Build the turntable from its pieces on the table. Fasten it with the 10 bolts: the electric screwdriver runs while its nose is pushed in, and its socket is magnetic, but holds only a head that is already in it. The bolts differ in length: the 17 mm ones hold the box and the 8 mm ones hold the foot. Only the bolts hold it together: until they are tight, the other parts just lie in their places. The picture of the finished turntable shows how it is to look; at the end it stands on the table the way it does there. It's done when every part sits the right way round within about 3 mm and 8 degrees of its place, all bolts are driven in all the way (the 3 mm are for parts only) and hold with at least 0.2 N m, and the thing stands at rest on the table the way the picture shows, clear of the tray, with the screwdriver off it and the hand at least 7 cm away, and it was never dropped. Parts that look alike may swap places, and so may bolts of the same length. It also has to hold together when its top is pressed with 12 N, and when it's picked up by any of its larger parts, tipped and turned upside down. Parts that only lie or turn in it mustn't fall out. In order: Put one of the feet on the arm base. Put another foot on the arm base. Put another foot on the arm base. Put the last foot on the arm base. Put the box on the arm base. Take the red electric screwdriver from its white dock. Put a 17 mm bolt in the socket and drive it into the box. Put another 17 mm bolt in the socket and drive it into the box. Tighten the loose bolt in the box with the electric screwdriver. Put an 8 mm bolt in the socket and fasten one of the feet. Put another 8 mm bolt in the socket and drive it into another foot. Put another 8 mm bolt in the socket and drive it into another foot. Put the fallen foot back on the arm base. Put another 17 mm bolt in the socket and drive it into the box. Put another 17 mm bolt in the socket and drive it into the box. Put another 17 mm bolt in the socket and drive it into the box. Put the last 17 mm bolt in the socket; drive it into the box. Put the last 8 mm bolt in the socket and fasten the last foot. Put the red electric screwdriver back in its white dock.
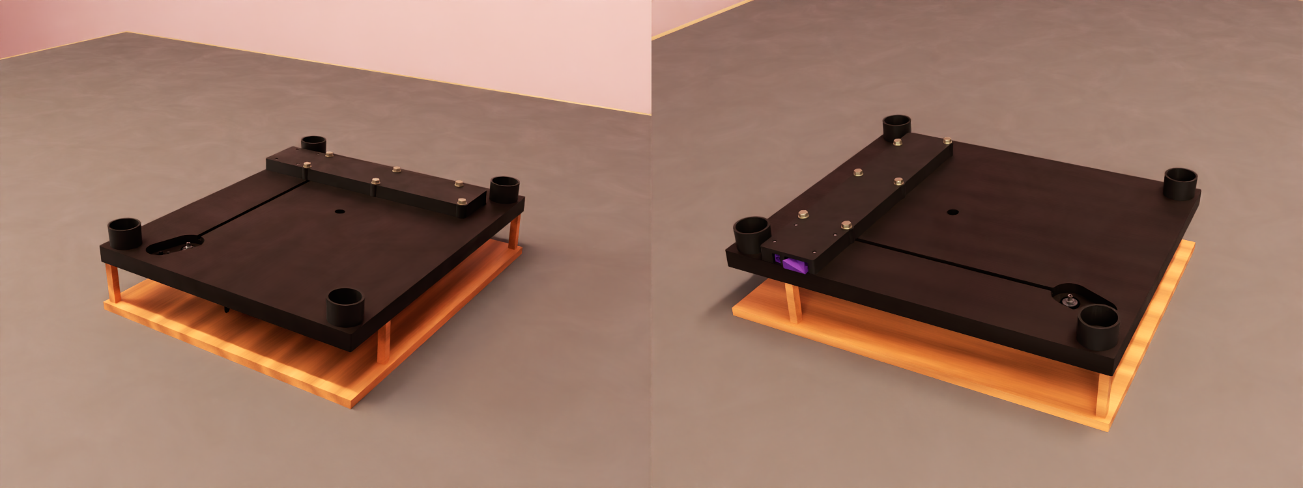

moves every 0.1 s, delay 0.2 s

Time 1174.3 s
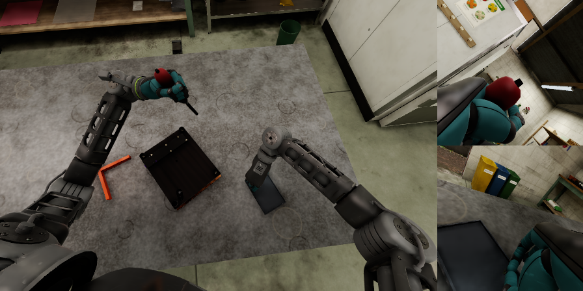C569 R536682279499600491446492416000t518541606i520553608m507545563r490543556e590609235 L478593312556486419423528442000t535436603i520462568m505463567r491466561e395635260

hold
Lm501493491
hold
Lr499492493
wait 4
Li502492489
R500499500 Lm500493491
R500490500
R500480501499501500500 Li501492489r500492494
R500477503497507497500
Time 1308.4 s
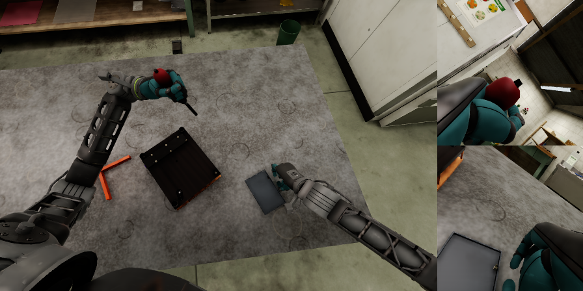C569 R556678281495600498472500596008t517530607i518563607m506544574r490540566e621593196 L477593313556484419423528442000t535436603i520462568m505463568r491466562e396636260

Ri502490495m500500497r500500497 Li502492489
Rt500497502i498510505m500500502r500500503 Lt499498499
hold
Rt499494504m500500504 Lt499499500
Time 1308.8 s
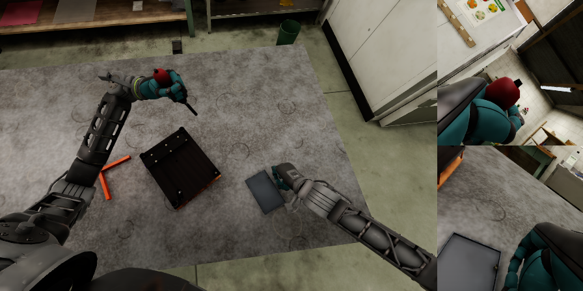C569 R556678281495600498472500596000t518539602i521551602m506544570r490540562e621593196 L477593313556484419423528442000t535435602i520462568m505463568r491466561e396636260

Rm500500502
hold
Lt500499499
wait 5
Lm500493489
hold
Li501492489
hold
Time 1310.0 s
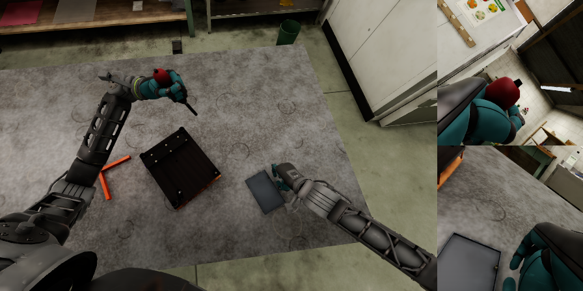C569 R556678281495600498472500596005t517532606i518562608m506543574r490540566e621593196 L477593313556484419423528442000t535436602i520462568m505463567r491466561e396636260

Lm500493490
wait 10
Li500492489
hold
hold
hold
Lt499498499
Li501492488
hold
Lt499498499m501492491r500491494
Rt500497500i499502500
R501500502501500500500t500494500i499505500
R502500503503500500500t500498500i500502500 Lt499497499i502492489
R503499506504500500500t499489501i499512500
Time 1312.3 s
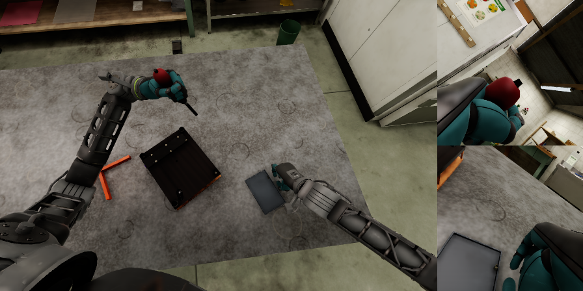C569 R556678281495600498472500596008t517531606i518563608m506543574r490540566e621593196 L477593313556484419423528442000t535436602i520462568m506463568r491466562e396636260

R504498508506500500500t498492500i499506500 Lt499499499m500493490
R504498511507500500500t498488502i498512501 Lr499492493
R504498511507500500500t499492507i499508508
R503498513508500501500t499492506i499511509
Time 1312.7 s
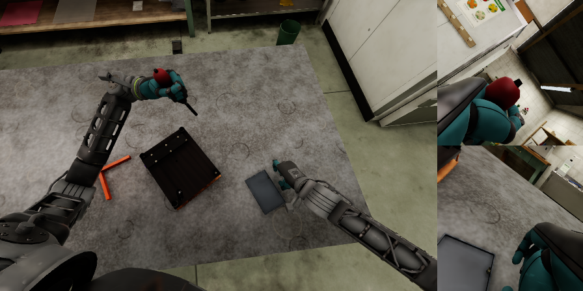C569 R557677284495600504472495596021t517522607i517572608m506543574r490540566e621594195 L477593313556484419423528442000t535435603i520462568m506463568r491466562e396636260

R504498514509500501500t499491510i500509510 Lt500499500
R503499510506500500500t498494507
Ri500502503
hold
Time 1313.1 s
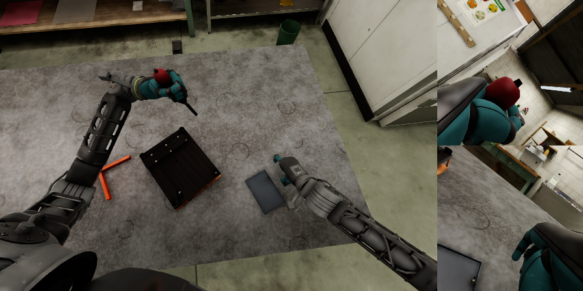C569 R559676290495598517472482594041t515509617i515586619m506543574r490540566e620596194 L477593313556484419423528442000t535436602i520462568m506463568r491466562e396636260

Rt501500500
Rt502499500 Li501492488
hold
R500500501
